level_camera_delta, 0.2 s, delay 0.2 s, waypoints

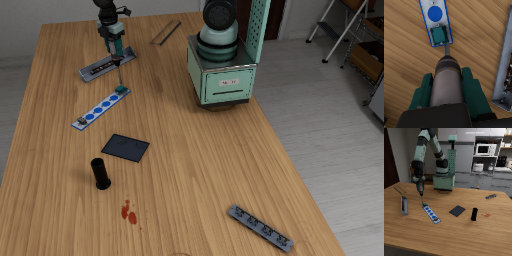R -300 667 1131, 2 100 2, -84 1 54, 36. Camera 859, 1 70 72, 100 -2 0

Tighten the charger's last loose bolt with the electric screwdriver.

R500506500499500501489
